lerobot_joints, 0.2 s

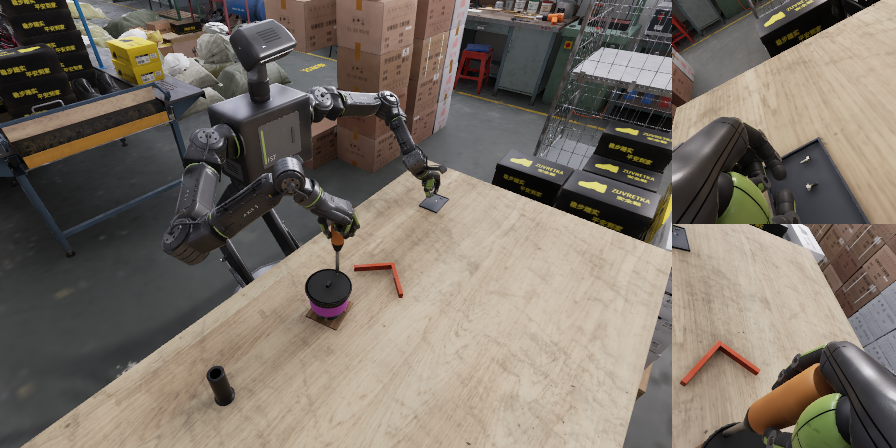R joints 68 46 -44 108 82 -85 5, 475 -150 268, -3 3 -100, 64 77 1, 27, tips 14 27 124, 24 71 125, 6 67 125, -10 43 56, -22 42 51. L joints 52 72 -76 105 38 -89 139, 420 483 22, 21 1 -98, 7 -100 1, 2, tips 17 -34 106, 18 -59 108, 6 -43 74, -10 -40 66, -21 -39 59. Torso joints 380. Base. Camera 950 -672 884, -52 57 -64, 74 67 -1
{"right_j1.pos": 68.2, "right_j2.pos": 45.5, "right_j3.pos": -43.9, "right_j4.pos": 107.9, "right_j5.pos": 82.5, "right_j6.pos": -85.0, "right_j7.pos": 5.0, "right_grip.pos": 28, "right_thumb_x.pos": 14.4, "right_thumb_y.pos": 26.9, "right_thumb_z.pos": 124.2, "right_index_x.pos": 23.9, "right_index_y.pos": 70.7, "right_index_z.pos": 125.4, "right_middle_x.pos": 6.1, "right_middle_y.pos": 67.3, "right_middle_z.pos": 124.6, "right_ring_x.pos": -10.0, "right_ring_y.pos": 43.0, "right_ring_z.pos": 55.9, "right_little_x.pos": -21.7, "right_little_y.pos": 42.0, "right_little_z.pos": 50.7, "left_j1.pos": 51.6, "left_j2.pos": 72.4, "left_j3.pos": -76.0, "left_j4.pos": 105.5, "left_j5.pos": 37.6, "left_j6.pos": -88.7, "left_j7.pos": 139.1, "left_grip.pos": 2, "left_thumb_x.pos": 17.0, "left_thumb_y.pos": -34.4, "left_thumb_z.pos": 106.0, "left_index_x.pos": 18.5, "left_index_y.pos": -59.3, "left_index_z.pos": 107.9, "left_middle_x.pos": 6.4, "left_middle_y.pos": -43.3, "left_middle_z.pos": 74.3, "left_ring_x.pos": -10.1, "left_ring_y.pos": -39.9, "left_ring_z.pos": 65.8, "left_little_x.pos": -21.1, "left_little_y.pos": -38.9, "left_little_z.pos": 59.2, "t1.pos": 380.3, "forward.pos": 0.0, "left.pos": 0.0, "turn_left.pos": 0.0}

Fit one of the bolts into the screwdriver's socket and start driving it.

{"right_j1.pos": 68.4, "right_j2.pos": 45.5, "right_j3.pos": -43.9, "right_j4.pos": 108.0, "right_j5.pos": 82.5, "right_j6.pos": -85.2, "right_j7.pos": 5.2, "right_grip.pos": 13, "right_thumb_x.pos": 16.8, "right_thumb_y.pos": 46.9, "right_thumb_z.pos": 118.2, "right_index_x.pos": 22.4, "right_index_y.pos": 59.0, "right_index_z.pos": 122.6, "right_middle_x.pos": 6.7, "right_middle_y.pos": 58.6, "right_middle_z.pos": 121.7, "right_ring_x.pos": -10.2, "right_ring_y.pos": 43.3, "right_ring_z.pos": 55.8, "right_little_x.pos": -21.1, "right_little_y.pos": 41.3, "right_little_z.pos": 51.2, "left_j1.pos": 51.5, "left_j2.pos": 72.5, "left_j3.pos": -76.0, "left_j4.pos": 105.5, "left_j5.pos": 37.6, "left_j6.pos": -88.7, "left_j7.pos": 139.2, "left_grip.pos": 2, "left_thumb_x.pos": 17.1, "left_thumb_y.pos": -34.2, "left_thumb_z.pos": 106.0, "left_index_x.pos": 17.6, "left_index_y.pos": -59.2, "left_index_z.pos": 107.9, "left_middle_x.pos": 6.4, "left_middle_y.pos": -43.4, "left_middle_z.pos": 74.1, "left_ring_x.pos": -10.2, "left_ring_y.pos": -40.3, "left_ring_z.pos": 65.2, "left_little_x.pos": -21.0, "left_little_y.pos": -39.1, "left_little_z.pos": 59.0, "t1.pos": 380.3, "forward.pos": 0.0, "left.pos": 0.1, "turn_left.pos": 0.0}
